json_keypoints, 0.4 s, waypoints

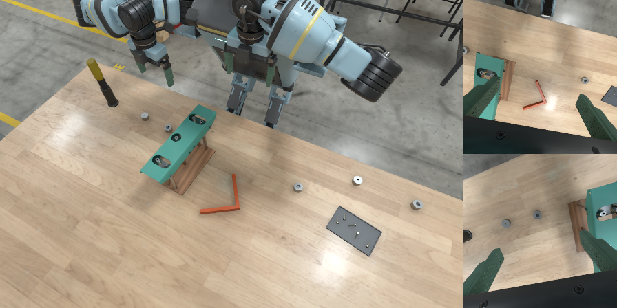R 396 -183 284, 0 0 -100, 11 99 0, 110. L 345 122 362, 1 0 -100, 0 100 0, 110. Base. Camera 904 369 901, -47 -27 -84, -46 89 -2
{"right": {"points": [395.8, -182.5, 404.2, 388.3, -247.5, 284.4, 402.8, -118.3, 284.0]}, "left": {"points": [344.0, 122.0, 482.3, 344.6, 186.8, 362.1, 344.7, 56.8, 362.4]}, "base": [0.0, 0.0, 0.000]}

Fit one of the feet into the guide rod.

{"right": {"points": [400.6, -190.4, 321.0, 378.4, -234.6, 201.3, 422.3, -147.4, 200.7]}, "left": {"points": [344.1, 122.2, 482.2, 344.5, 187.0, 362.1, 344.6, 57.0, 362.2]}, "base": [-0.2, -0.2, 0.000]}
